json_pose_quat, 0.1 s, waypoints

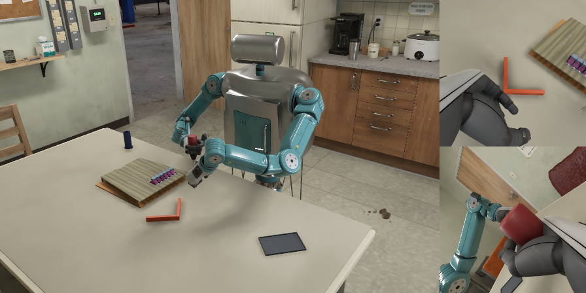R 378 -51 231, -26 97 2, 96 26 -4, 0, tips 34 65 102, 20 40 65, 6 39 65. L 511 35 178, -66 -34 -67, -74 44 50, 14, tips 15 -26 124, 15 -68 125, 7 -44 74. Base. Camera 1389 908 899, -68 -60 -43, -65 76 -3
{"right": {"position": [0.378, -0.051, 0.231], "rotation": [0.578, -0.437, -0.545, -0.423], "gripper": 0.000, "thumb": [0.034, 0.065, 0.102], "index": [0.020, 0.040, 0.065], "middle": [0.006, 0.039, 0.065]}, "left": {"position": [0.511, 0.035, 0.178], "rotation": [0.399, 0.526, -0.749, -0.056], "gripper": 0.014, "thumb": [0.015, -0.026, 0.124], "index": [0.015, -0.068, 0.125], "middle": [0.007, -0.044, 0.074]}, "base": [0.000, 0.000, 0.000]}

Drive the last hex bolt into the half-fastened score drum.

{"right": {"position": [0.378, -0.052, 0.231], "rotation": [0.576, -0.437, -0.546, -0.422], "thumb": [0.033, 0.067, 0.101], "index": [0.021, 0.048, 0.058], "middle": [0.006, 0.046, 0.057]}, "left": {"position": [0.510, 0.035, 0.178], "rotation": [0.399, 0.526, -0.749, -0.055], "thumb": [0.015, -0.027, 0.124], "index": [0.015, -0.067, 0.125], "middle": [0.006, -0.044, 0.074]}, "base": [0.000, -0.082, -0.085]}
